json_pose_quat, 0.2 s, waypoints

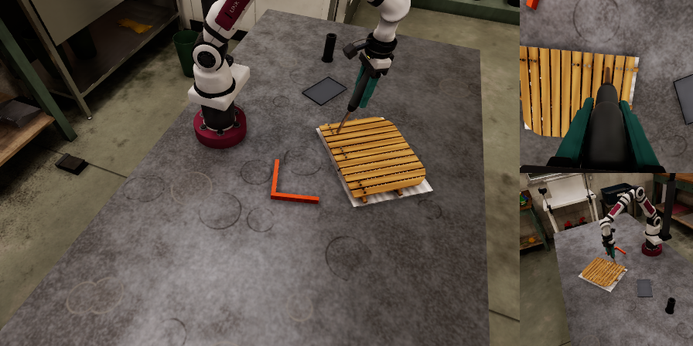R 398 98 183, -5 -3 -100, -58 82 0, 34. Camera 403 -648 745, -23 56 -79, 93 38 0
{"arm": {"position": [0.398, 0.098, 0.183], "rotation": [0.027, 0.303, -0.952, 0.007], "gripper": 0.034}}

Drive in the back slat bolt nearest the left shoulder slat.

{"arm": {"position": [0.397, 0.068, 0.194], "rotation": [-0.038, 0.303, -0.952, -0.013], "gripper": 0.025}}
